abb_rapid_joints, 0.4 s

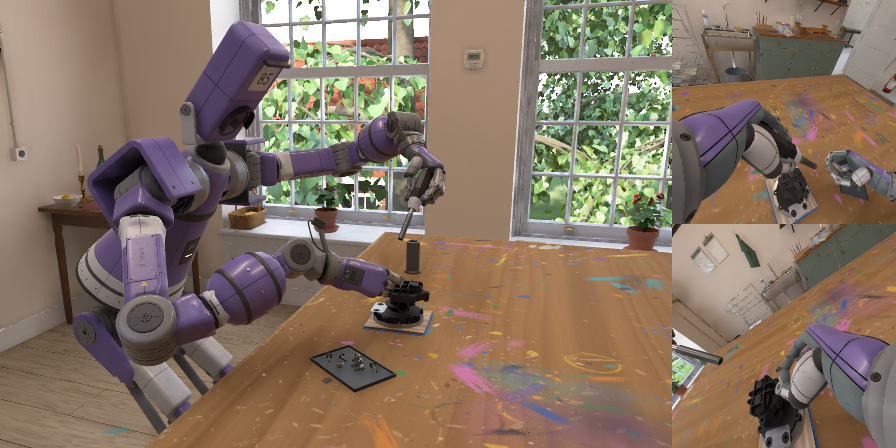R joints 67 44 -45 124 26 -47 111, 549 -22 889, 24 89 -40, 95 -29 -8, 0, tips 18 40 106, 19 54 108, 7 45 63, -10 43 56. L joints 124 53 -68 97 99 -65 52, 577 117 1041, -17 -62 -77, -99 13 11, 22, tips 14 -27 124, 24 -64 125, 7 -63 126, -10 -43 56. Torso joints 309. Base. Camera 816 -1068 1256, -34 91 -22, 94 34 -1
T_ROB_R: MoveAbsJ [66.8,43.7,-44.8,123.8,25.8,-46.6,111.1], vmax, fine, tool0;
T_ROB_R: g_MoveTo 0.0;
T_ROB_R: Set_thumb [18.0,39.6,105.8];
T_ROB_R: Set_index [19.2,53.7,107.5];
T_ROB_R: Set_middle [6.8,44.6,62.6];
T_ROB_R: Set_ring [-10.2,43.3,55.7];
T_ROB_L: MoveAbsJ [124.1,53.4,-68.4,96.7,98.7,-64.9,51.5], vmax, fine, tool0;
T_ROB_L: g_MoveTo 21.8;
T_ROB_L: Set_thumb [14.5,-26.8,124.2];
T_ROB_L: Set_index [24.1,-64.2,125.1];
T_ROB_L: Set_middle [6.6,-63.0,125.7];
T_ROB_L: Set_ring [-10.2,-43.5,55.5];
Set_torso [309.5];
Set_base [0.0,0.0,0.0];

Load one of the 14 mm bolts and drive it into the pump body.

T_ROB_R: MoveAbsJ [59.1,33.0,-40.9,120.0,14.3,-33.1,114.0], vmax, fine, tool0;
T_ROB_R: Set_thumb [18.1,43.6,103.7];
T_ROB_R: Set_index [20.2,48.1,103.9];
T_ROB_R: Set_middle [6.8,44.4,63.3];
T_ROB_R: Set_ring [-10.2,42.8,55.5];
T_ROB_L: MoveAbsJ [123.7,53.6,-68.5,97.4,98.2,-64.3,52.0], vmax, fine, tool0;
T_ROB_L: g_MoveTo 7.1;
T_ROB_L: Set_thumb [18.5,-54.5,114.3];
T_ROB_L: Set_index [21.4,-48.3,119.1];
T_ROB_L: Set_middle [6.1,-51.6,120.8];
T_ROB_L: Set_ring [-10.1,-42.8,55.8];
Set_base [-0.1,0.2,0.0];
